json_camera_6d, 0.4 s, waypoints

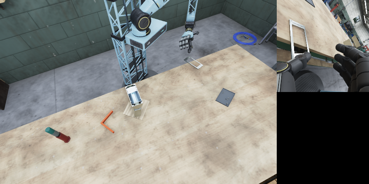R 463 -414 1287, -17 96 -20, -74 -26 -62, 64, tips 0 -45 176, 30 42 178, 0 43 178, -30 42 178. Base. Camera 970, -10 -56 -82
{"arm": {"position": [0.463, -0.414, 1.287], "rotation": [0.654, -0.039, -0.756, -0.737, -0.260, -0.624], "gripper": 0.064, "thumb": [0.000, -0.045, 0.176], "index": [0.030, 0.042, 0.178], "middle": [0.000, 0.043, 0.178], "ring": [-0.030, 0.042, 0.178]}, "base": [0.000, 0.000, 0.000]}

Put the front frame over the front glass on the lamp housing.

{"arm": {"position": [0.467, -0.412, 1.276], "rotation": [0.280, 0.117, -0.953, -0.880, -0.365, -0.303], "gripper": 0.071, "thumb": [0.000, -0.048, 0.176], "index": [0.030, 0.046, 0.178], "middle": [0.000, 0.046, 0.178], "ring": [-0.030, 0.046, 0.178]}, "base": [0.000, 0.000, 0.000]}
